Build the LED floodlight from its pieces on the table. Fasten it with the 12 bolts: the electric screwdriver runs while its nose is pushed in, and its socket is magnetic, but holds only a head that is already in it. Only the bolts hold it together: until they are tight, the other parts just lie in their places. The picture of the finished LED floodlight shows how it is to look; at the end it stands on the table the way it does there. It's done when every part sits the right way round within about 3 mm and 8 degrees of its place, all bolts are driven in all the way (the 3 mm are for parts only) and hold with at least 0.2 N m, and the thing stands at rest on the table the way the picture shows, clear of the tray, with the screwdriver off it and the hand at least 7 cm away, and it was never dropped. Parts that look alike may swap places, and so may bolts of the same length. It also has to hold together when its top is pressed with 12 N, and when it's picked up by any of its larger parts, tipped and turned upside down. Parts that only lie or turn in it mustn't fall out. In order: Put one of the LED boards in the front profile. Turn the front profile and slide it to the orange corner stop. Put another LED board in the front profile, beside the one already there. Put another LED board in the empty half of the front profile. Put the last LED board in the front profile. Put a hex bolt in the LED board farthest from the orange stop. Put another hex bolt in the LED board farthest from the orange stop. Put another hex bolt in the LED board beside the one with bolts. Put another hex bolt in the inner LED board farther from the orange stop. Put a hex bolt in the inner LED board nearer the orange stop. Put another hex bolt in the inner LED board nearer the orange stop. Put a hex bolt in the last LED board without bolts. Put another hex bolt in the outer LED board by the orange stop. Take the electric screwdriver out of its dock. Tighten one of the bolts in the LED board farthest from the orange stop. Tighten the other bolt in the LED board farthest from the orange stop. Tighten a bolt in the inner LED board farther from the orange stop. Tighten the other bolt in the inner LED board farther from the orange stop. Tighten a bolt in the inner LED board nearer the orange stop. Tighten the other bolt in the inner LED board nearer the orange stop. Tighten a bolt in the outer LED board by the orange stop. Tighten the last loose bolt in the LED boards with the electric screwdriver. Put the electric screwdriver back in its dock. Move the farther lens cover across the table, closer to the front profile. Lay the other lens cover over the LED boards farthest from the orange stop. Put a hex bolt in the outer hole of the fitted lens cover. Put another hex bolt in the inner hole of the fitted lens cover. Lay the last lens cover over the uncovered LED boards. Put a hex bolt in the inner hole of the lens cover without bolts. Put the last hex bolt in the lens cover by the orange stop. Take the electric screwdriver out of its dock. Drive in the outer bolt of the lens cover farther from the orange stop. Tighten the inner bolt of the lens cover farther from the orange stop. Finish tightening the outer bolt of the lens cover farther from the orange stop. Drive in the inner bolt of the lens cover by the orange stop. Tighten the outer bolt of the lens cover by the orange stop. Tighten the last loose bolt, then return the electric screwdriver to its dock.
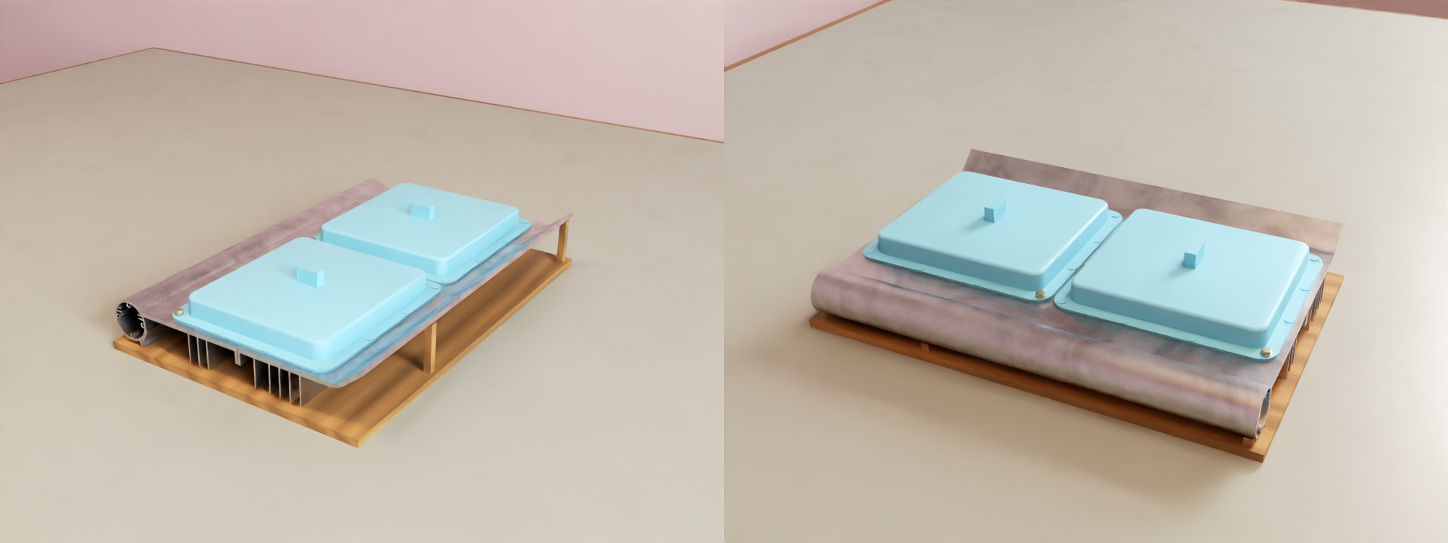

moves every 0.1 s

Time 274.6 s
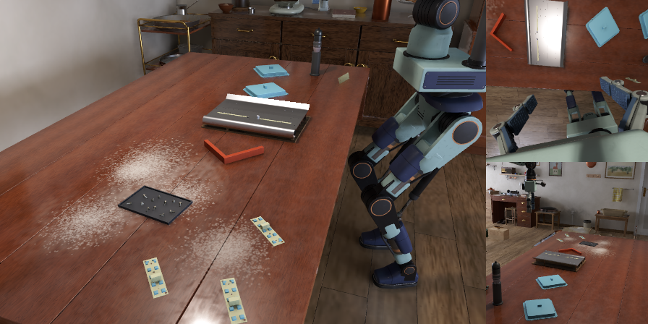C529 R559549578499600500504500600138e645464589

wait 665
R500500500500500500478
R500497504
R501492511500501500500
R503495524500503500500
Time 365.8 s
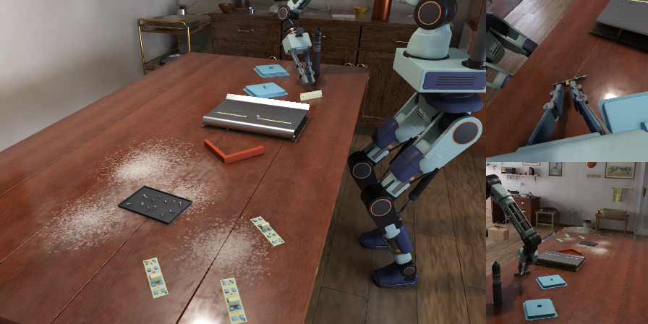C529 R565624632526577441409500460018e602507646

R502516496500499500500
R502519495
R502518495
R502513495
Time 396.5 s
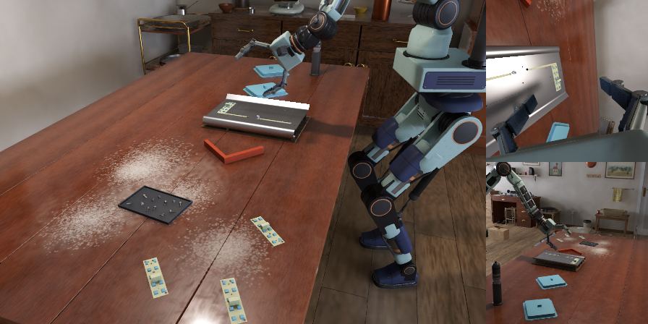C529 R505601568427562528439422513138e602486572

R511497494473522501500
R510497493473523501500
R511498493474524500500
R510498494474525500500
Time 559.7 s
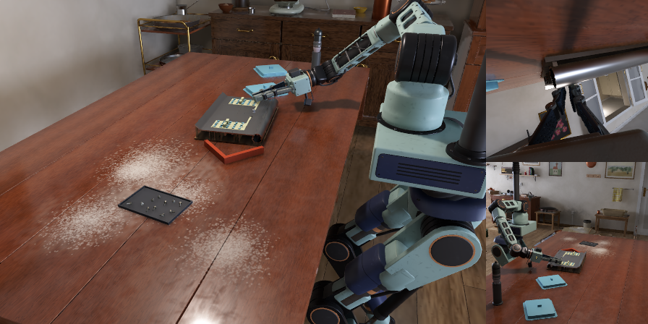C529 R513626591405528485516501401011e619550547

R503491499
R501482496500498499500
R489475487500494496500
R477475476500491494500
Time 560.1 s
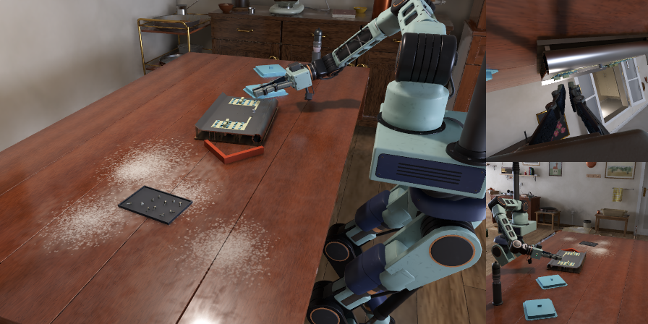C529 R512619588407530481520500402010e618543546

R470481468500488492500
R470489464500487491500
R469495462500487491500
R469497460501487491500
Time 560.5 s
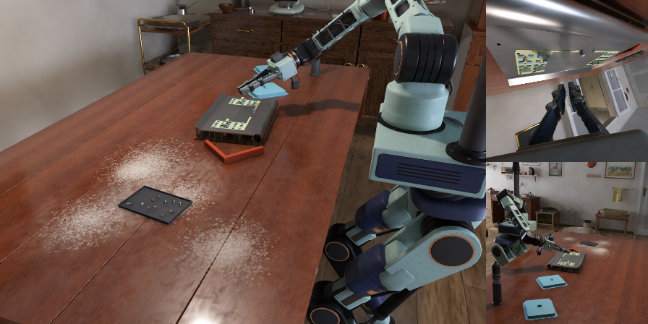C529 R499614574416542465537496407010e604531546

R470498458502486490500
R473499460502486490500e462484495
R473500459503486490500
R474502459504486490500
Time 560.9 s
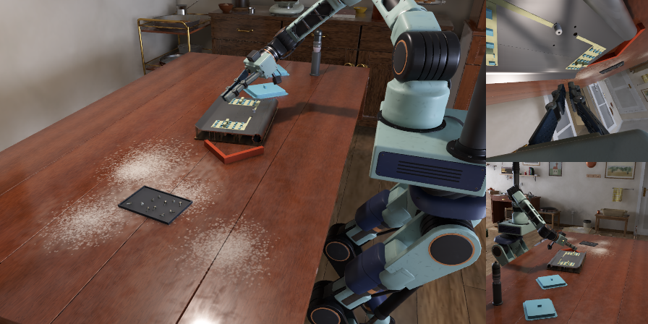C529 R487613558430553452553492415010e587523544

R476502457504486490500
R478502457505486490500
R480502457506486490500
R480502458507487490500
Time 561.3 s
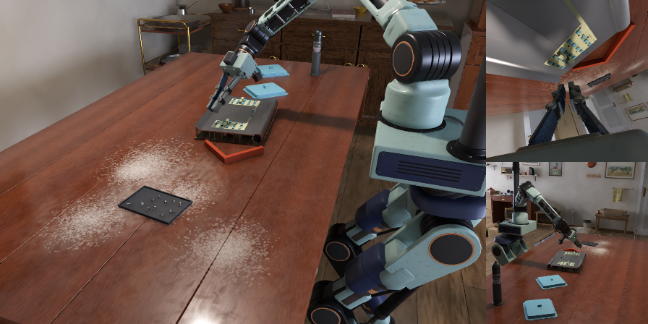C529 R477614540451566443568488428010e568518538

R482502460508487491500e465490478
R483501459508487491500
R485502460509487492500
R484502460510487493500
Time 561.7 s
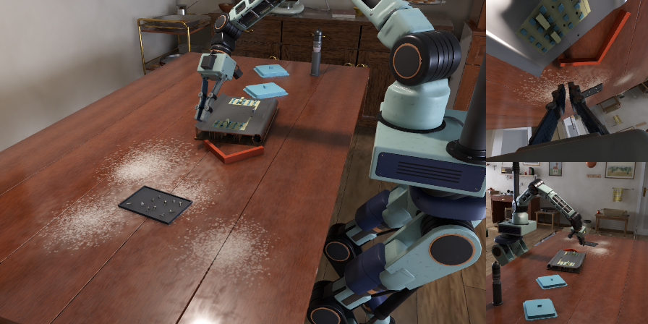C529 R467615520474579444580485442010e553513528

R485502459510487493500
R486500460511487493500
R486499459512488495500
R486500458512488496500e476492466
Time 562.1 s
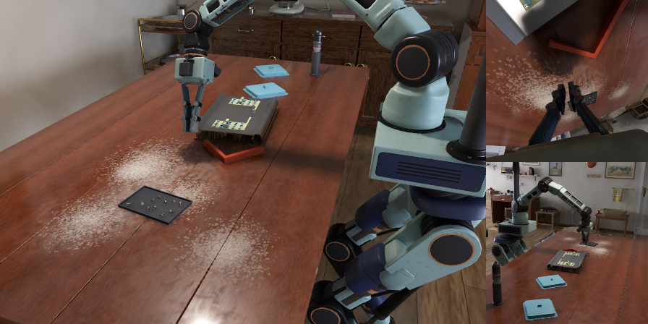C529 R461616503493589455589485456010e538509513

R486499457512488497500
R486499457513488498500
R485498457513488499500
R484498456513488500500
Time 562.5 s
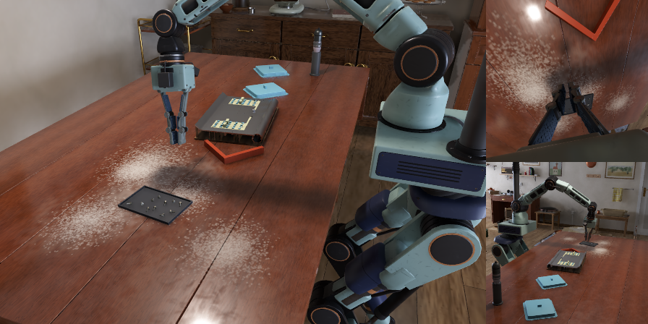C529 R454615484504596472595488471010e528507497

R486500455513489501500
R486501452513489503500
R486504453513489504500e489500459
R488508457511490504500
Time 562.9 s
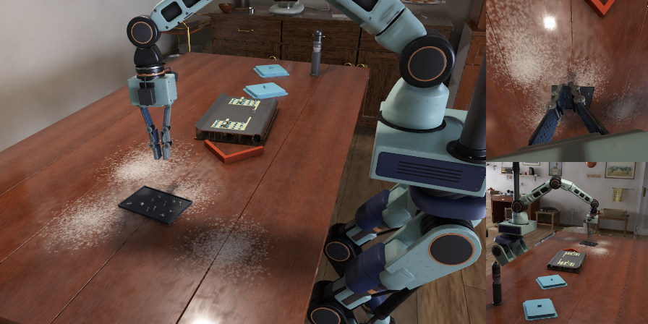C529 R447616464504600492599495486010e521506478

R491516460509492504500
R494521467507494504500
R496521481504496503500
R498517492
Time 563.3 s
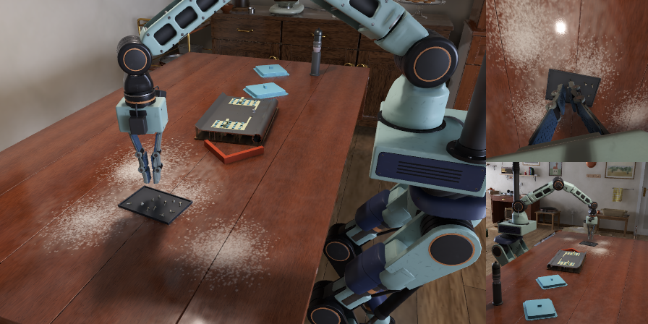C529 R443622451500600503600500495010e517510466

R499510499
hold
hold
hold
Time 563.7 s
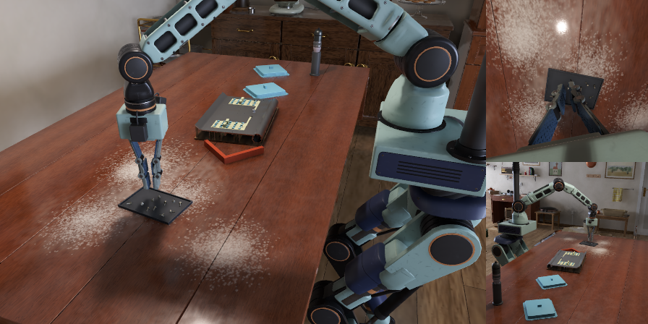C529 R443626450499600503600501495010e516511466

hold
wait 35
R500500499
R500502497
R500503496
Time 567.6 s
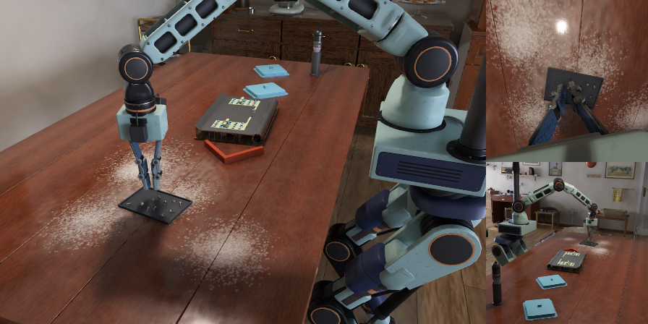C529 R443626449499600503600501495010e516511465

R500503496
R500503496
R500504496
R499505496
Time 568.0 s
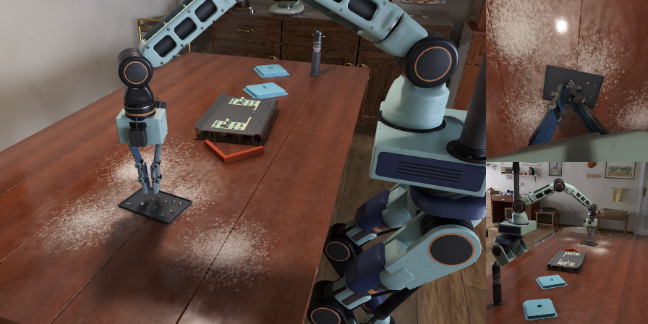C529 R443628448499600503600501495010e516512464

R499504496
R500503496
R500503496501500500500
R500503497
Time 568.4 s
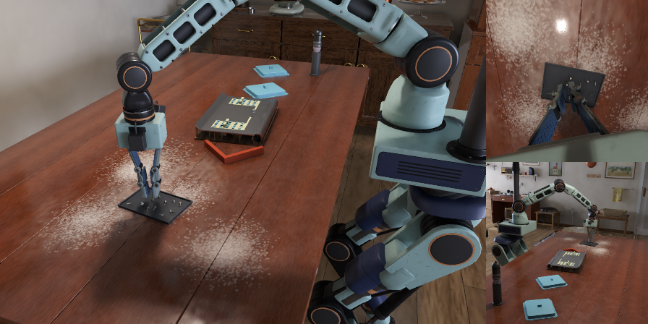C529 R442630446500600504600501496010e515513463

R500504496
R501504496
R501505496
R500505498
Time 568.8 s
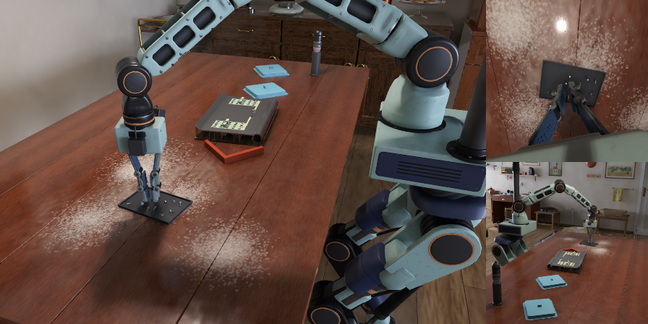C529 R443632444500600504600501495010e514514462

R500505499
R500504500
R500505500
R500505500
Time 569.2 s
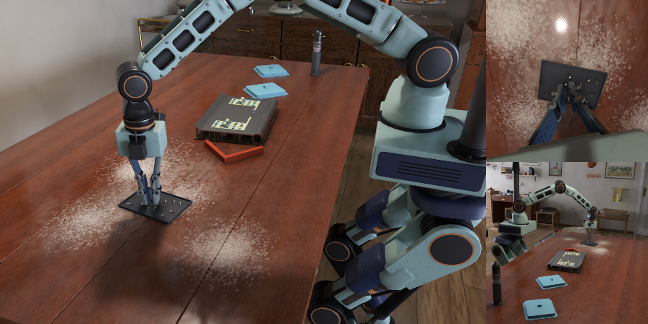C529 R442634444500600504600501495010e514516462

R501505500
R501504500
R500500500
hold
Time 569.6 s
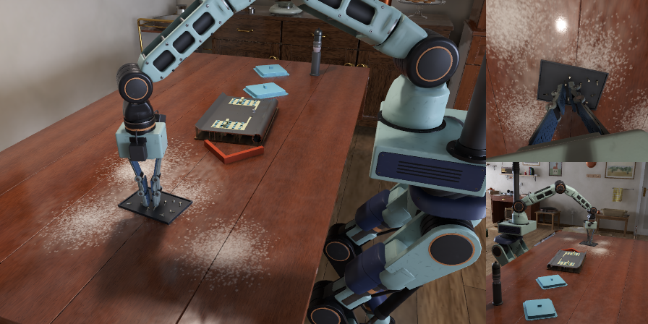C529 R443634444500600504600501495010e514516462

hold
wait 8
R500500500500500499490
hold
hold
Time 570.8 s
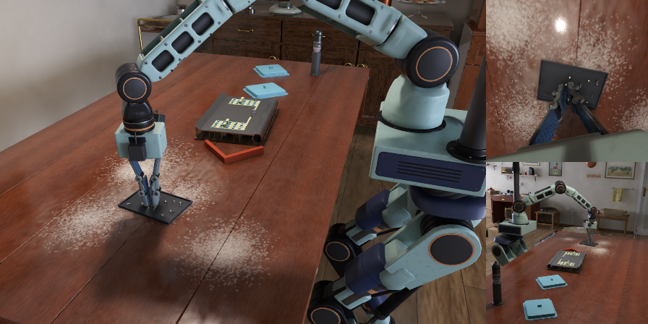C529 R442634444500600504600500495007e513516462

hold
hold
hold
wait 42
R500500500
